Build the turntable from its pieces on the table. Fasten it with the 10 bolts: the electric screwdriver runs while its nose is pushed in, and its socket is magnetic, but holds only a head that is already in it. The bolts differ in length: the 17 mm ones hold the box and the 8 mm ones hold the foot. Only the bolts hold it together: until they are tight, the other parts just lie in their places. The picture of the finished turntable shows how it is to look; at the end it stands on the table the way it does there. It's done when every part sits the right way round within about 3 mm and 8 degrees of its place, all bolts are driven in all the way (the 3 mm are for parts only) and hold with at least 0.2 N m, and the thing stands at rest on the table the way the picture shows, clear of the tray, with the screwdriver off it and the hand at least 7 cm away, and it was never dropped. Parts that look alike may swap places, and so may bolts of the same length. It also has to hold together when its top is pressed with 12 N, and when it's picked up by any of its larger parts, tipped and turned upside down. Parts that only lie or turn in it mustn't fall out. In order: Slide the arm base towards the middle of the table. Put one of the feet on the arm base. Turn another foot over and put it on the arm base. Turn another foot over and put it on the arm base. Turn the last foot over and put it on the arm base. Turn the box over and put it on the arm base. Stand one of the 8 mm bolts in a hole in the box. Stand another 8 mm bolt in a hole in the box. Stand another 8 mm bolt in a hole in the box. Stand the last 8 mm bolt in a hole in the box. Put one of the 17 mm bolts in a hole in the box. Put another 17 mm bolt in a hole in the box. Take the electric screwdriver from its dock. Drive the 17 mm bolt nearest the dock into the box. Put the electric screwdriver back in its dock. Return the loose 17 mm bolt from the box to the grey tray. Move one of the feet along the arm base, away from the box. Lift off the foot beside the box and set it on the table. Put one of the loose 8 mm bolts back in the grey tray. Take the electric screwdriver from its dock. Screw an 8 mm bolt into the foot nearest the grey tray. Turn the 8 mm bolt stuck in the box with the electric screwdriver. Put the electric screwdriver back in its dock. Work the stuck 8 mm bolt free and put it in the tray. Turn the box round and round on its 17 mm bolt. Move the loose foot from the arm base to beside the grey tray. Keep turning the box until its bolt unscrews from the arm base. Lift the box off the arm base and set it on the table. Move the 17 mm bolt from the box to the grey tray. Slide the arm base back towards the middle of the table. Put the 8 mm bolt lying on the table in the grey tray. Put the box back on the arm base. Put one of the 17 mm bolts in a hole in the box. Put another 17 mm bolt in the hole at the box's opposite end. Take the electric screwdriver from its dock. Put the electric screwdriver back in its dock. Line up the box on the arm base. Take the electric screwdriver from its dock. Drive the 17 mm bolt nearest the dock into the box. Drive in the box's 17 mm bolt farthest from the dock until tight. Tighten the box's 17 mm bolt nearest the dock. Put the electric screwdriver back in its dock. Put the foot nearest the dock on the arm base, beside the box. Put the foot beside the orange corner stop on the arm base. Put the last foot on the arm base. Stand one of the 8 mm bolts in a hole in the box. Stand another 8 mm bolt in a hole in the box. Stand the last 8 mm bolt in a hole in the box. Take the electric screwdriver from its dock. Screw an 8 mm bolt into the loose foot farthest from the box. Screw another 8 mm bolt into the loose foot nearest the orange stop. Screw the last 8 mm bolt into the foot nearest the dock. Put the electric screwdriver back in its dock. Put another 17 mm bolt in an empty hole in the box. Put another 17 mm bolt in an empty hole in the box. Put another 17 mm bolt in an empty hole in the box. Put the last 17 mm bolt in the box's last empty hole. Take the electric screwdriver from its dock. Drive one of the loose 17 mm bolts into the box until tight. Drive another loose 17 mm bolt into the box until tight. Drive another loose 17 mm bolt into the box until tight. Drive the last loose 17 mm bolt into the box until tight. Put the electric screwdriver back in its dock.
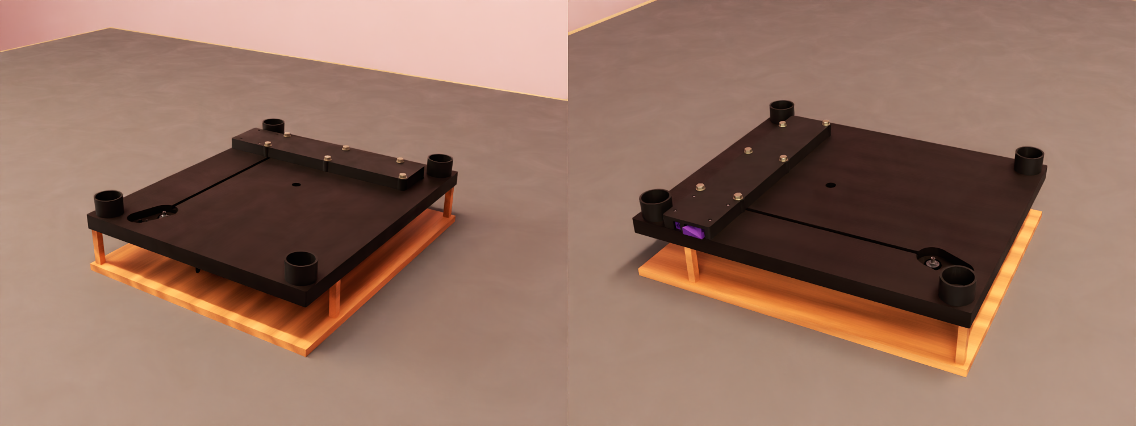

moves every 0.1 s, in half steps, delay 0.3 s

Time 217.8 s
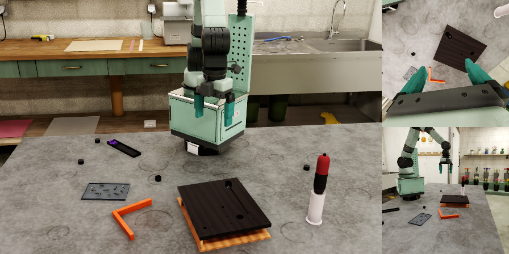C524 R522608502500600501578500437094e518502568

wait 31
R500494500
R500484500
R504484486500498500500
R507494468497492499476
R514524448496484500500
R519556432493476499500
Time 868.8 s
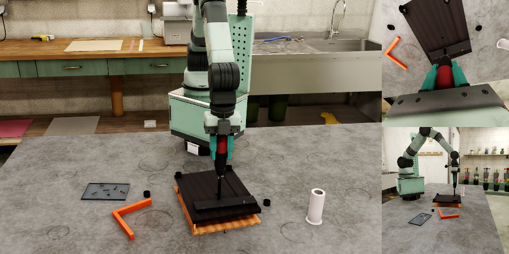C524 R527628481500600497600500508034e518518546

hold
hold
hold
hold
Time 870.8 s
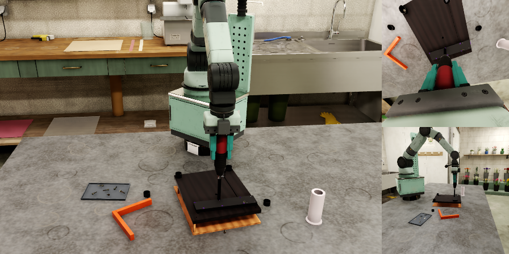C524 R527628480500600497600500508034e518518545

hold
hold
hold
hold
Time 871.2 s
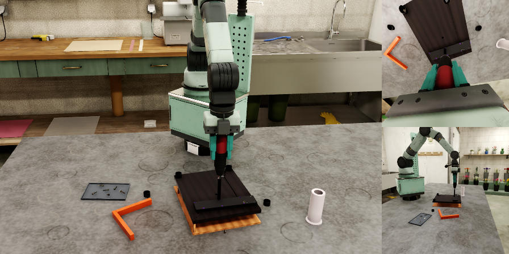C524 R526628480500600497600500508034e518518545

hold
hold
hold
R500498500
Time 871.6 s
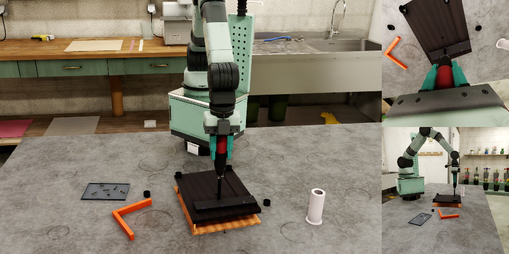C524 R527628480500600497600500508034e518518545

hold
hold
hold
hold
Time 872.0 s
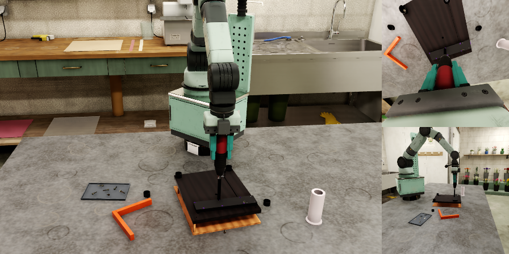C524 R526628480500600497600500508034e518518545

hold
hold
hold
hold
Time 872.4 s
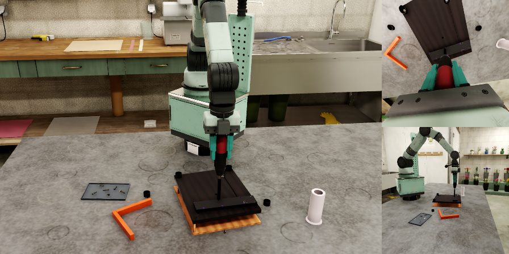C524 R526628480500600497600500508034e518518545

hold
hold
hold
hold
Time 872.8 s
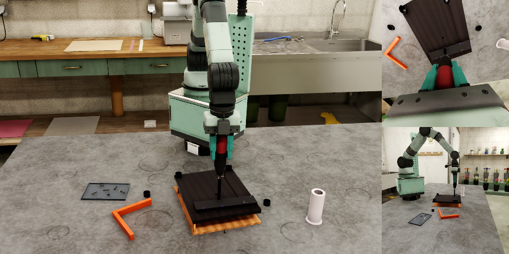C524 R526628480501600497600500508034e517518545

hold
hold
hold
R500496500
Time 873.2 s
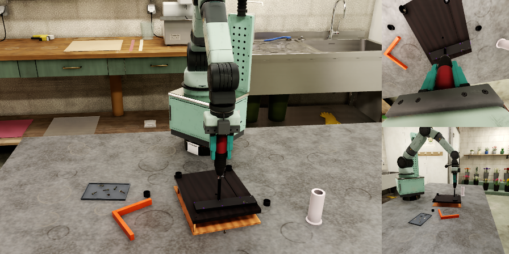C524 R526628480500600497600500508034e518518545

hold
hold
hold
hold
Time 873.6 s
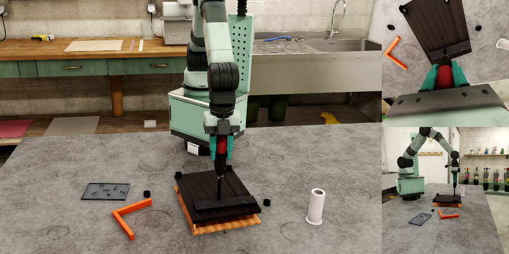C524 R526628480500600497600500508034e518518545

hold
hold
hold
hold
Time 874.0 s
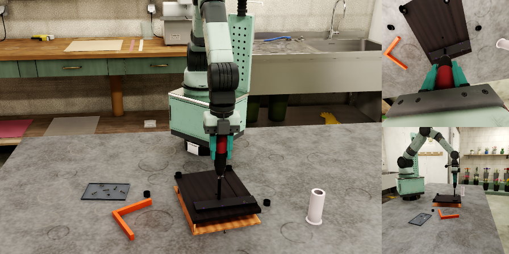C524 R526628480501600497600500508034e517518545

hold
hold
hold
hold
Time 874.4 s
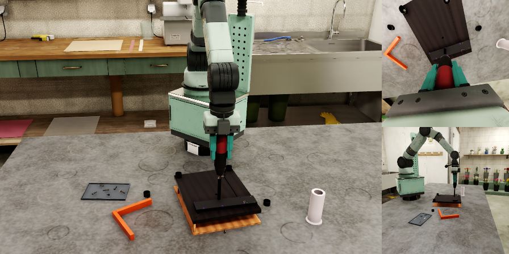C524 R526628480500600497600500508034e518518545

hold
hold
hold
hold
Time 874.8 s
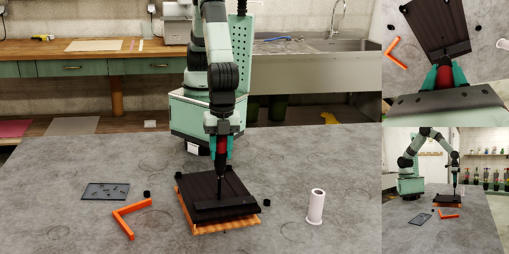C524 R526628480501600497600500508034e517518545

hold
hold
hold
hold
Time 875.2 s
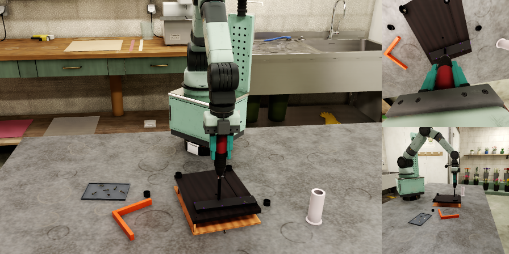C524 R526628480500600497600500508034e517518545

hold
hold
hold
hold
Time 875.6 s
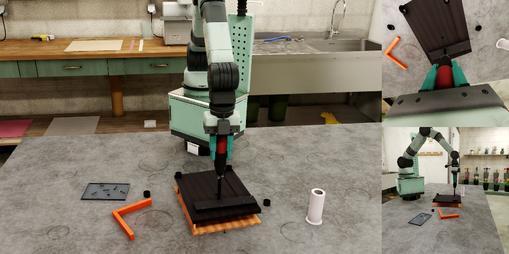C524 R527628480500600497600500508034e518518545

R500496500
hold
hold
hold
